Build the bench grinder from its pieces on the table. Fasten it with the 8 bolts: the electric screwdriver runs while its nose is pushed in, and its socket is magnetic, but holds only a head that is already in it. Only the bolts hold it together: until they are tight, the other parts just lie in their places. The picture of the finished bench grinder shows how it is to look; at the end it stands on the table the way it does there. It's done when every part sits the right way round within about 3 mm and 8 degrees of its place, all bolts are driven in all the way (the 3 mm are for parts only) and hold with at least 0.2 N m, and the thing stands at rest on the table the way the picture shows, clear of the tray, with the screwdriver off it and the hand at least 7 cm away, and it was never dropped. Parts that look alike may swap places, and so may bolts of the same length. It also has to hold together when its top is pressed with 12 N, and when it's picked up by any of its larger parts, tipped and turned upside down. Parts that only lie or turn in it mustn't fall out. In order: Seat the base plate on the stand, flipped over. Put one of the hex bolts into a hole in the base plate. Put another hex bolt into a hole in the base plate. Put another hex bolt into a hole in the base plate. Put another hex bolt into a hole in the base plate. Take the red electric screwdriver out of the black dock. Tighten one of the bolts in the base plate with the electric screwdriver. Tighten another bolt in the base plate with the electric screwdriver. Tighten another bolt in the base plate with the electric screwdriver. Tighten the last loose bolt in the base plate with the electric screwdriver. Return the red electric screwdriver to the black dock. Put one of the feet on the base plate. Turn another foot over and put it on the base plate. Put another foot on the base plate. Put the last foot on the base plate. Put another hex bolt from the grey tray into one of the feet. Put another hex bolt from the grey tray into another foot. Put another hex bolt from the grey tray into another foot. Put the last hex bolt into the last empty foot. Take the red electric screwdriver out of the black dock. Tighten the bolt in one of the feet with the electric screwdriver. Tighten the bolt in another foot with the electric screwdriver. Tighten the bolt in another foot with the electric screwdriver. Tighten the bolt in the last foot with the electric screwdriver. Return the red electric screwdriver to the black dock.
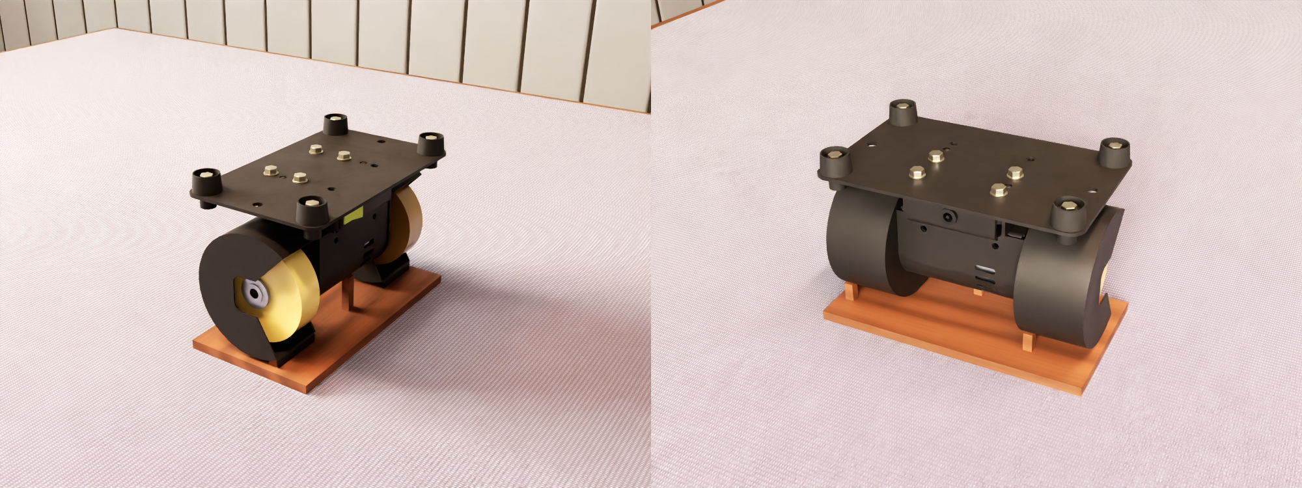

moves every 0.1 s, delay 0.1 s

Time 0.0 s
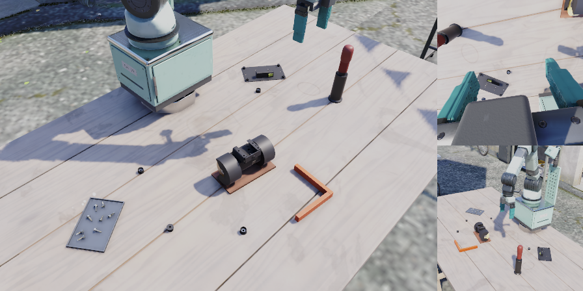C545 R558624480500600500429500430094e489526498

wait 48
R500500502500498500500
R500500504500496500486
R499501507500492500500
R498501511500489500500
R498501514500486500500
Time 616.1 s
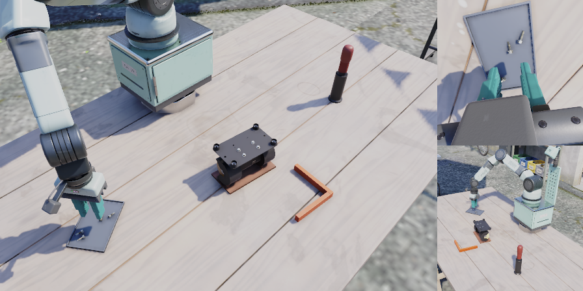C545 R421689382500600500599500484029e403573436

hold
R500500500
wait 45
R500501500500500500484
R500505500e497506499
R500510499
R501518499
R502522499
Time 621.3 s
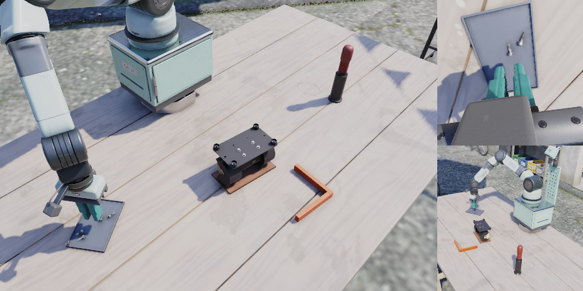C545 R422693381500600500599500484013e402577435

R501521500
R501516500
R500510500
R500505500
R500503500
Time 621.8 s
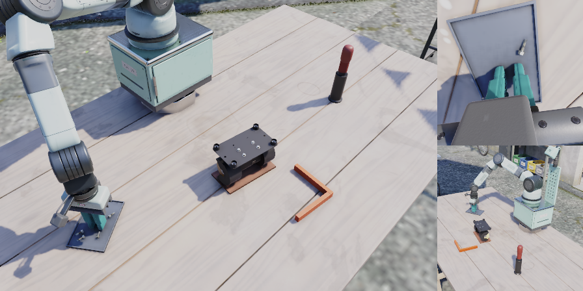C545 R422701381500600500599500484013e403582433

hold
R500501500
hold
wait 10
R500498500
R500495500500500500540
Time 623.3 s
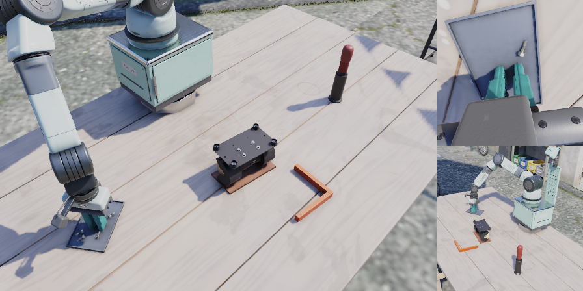C545 R422701381500600500599500484013e403582433

R500490500500500500540
R500486500500500500540
R499481500500500500540
R500479500500500500540
R500479499500500500527
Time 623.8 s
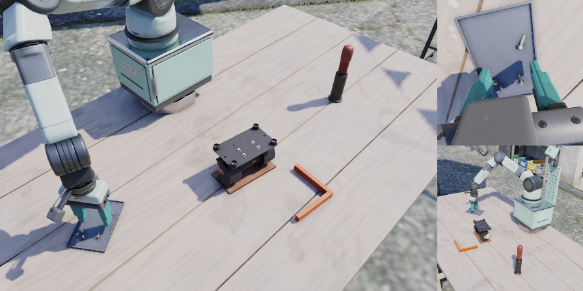C545 R422693381500600500599500484068e403576435

R501481499
R500486500
R500491501
R500496500
R500498500
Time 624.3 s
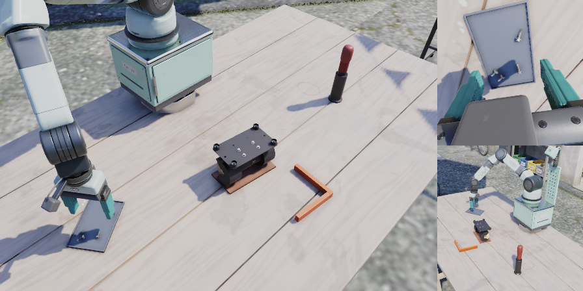C545 R422686381500600500599500484080e403572437

hold
R500500500
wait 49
R500500500500501500500
R500500501500502500500
R501500501500505500460
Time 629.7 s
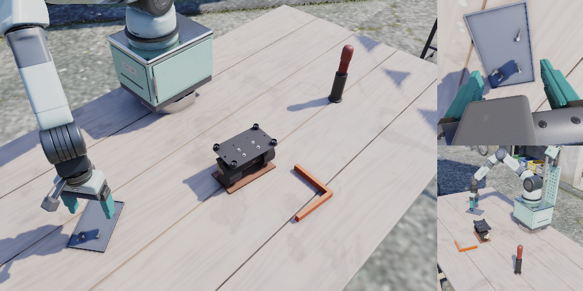C545 R422686381500600500598500482080e403572437

R502500502500508500460
R503501503500511500460
R503502504500514500465
R504502505500517500500
R504503505500518500500
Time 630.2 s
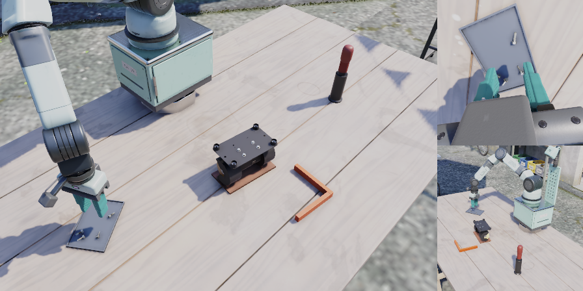C545 R424687383500600500592500461030e405569437

R503504504500516500500
R503504504500513500500
R503503503500510500500
R502502502500507500500
R501501501500504500500
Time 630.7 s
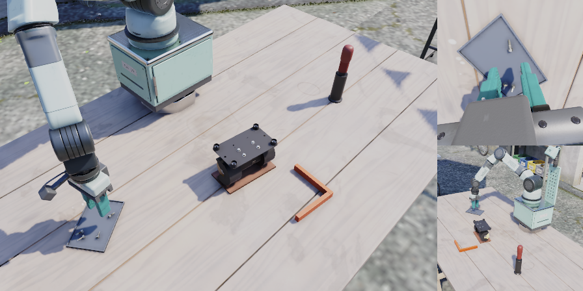C545 R425689385500600500581500441030e408568436

hold
hold
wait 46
R500502500500500500484
R500506500
R501512500
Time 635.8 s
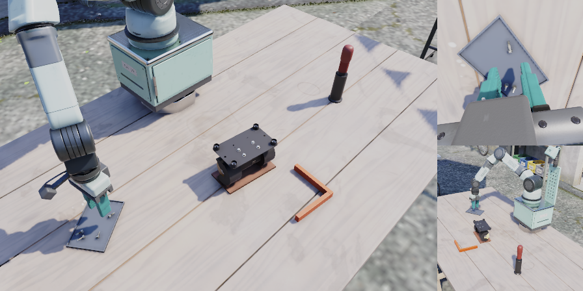C545 R425689385500600500580500440019e409569435

R501518499
R501522498
R501520499
R501515500
R500510500
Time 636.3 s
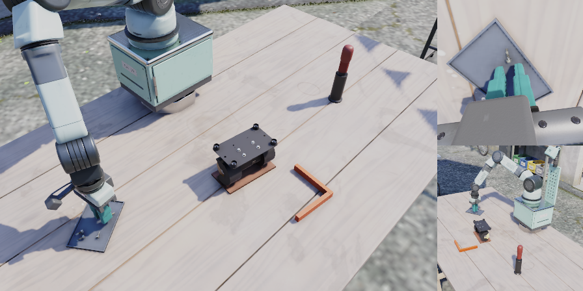C545 R426699385500600500580500440014e410576431

R500506500
hold
R500501500
hold
hold
hold
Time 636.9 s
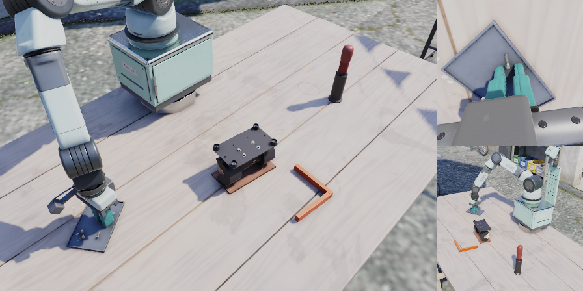C545 R426701384500600500580500440014e410577431

hold
hold
hold
hold
hold
hold
hold
R500500500500500500486
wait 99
R500499500
R500498500
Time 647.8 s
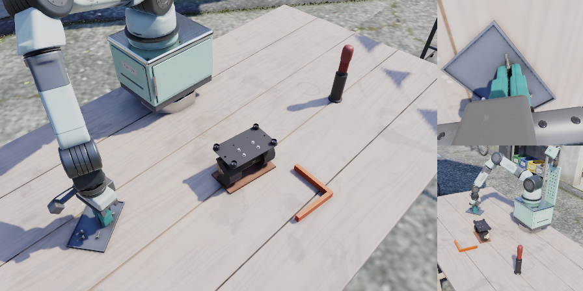C545 R426701384500600500580500440007e410577431

R500496500
R500493500e496497503
R504489500500501500500
R509485501500504500500
R519481502500507500500
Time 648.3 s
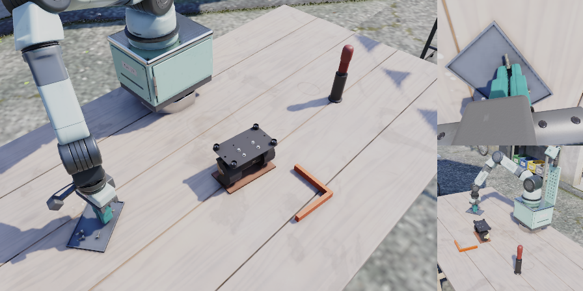C545 R428696385500600500579500438007e410573432

R527479504500510500500
R535476505500513501500
R539476507499514502500
R539478507497514504500
R537481508495514507500
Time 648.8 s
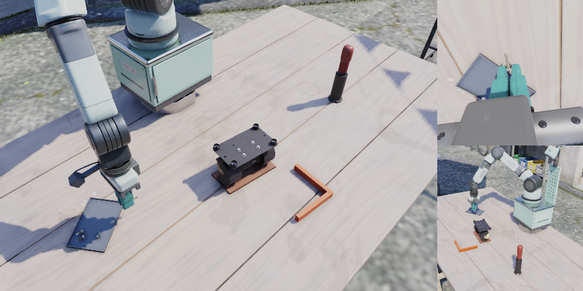C545 R446684388497600497563500422007e427560433

R532484508493511510500
R528485507492510513500
R525486506492509515500
R526486507492509516500
R525487508492509517500
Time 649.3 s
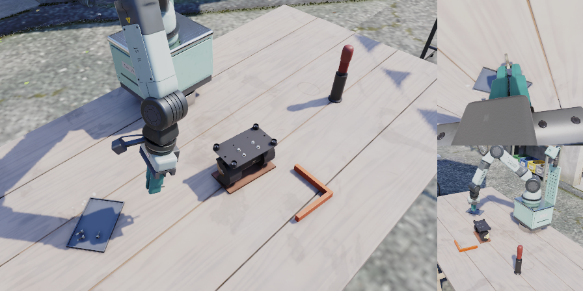C545 R461676392473595486547500412007e461550438

R524488508492509517500
R525489508493508517500
R526490509493508517500
R526491510494508517500
R527491510495508517500
